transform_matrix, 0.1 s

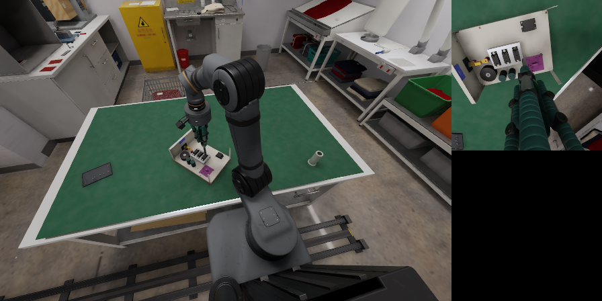R 501 155 217, 0 1 -100, -27 -96 0, 30. Base. Camera 13 153 771, 58 -13 -80, -22 -98 0
matrix: 0.963 -0.271 -0.003 0.501 -0.271 -0.963 0.006 0.155 -0.005 -0.004 -1.000 0.217; gripper: 0.030
base: 0.000 0.000 0.000

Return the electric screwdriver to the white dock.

matrix: 0.962 -0.273 -0.008 0.494 -0.273 -0.962 0.003 0.119 -0.009 0.000 -1.000 0.245; gripper: 0.000
